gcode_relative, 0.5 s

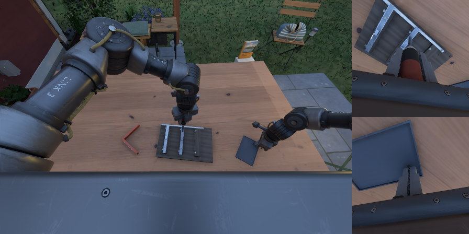R 361 -460 15, 0 0 -100, 82 -57 0, 2. L 441 -40 152, 0 1 -100, 34 -94 0, 31. Base. Head 0 60. Camera 116 0 757, 50 0 -87, 0 -100 0

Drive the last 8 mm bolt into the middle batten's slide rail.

T1 G91 G1 X0.0 Y0.0 Z0.0 A0.0 B0.0 C0.0 S0.0
T2 G91 G1 X0.0 Y0.0 Z0.0 A0.0 B0.0 C0.0 S10.4
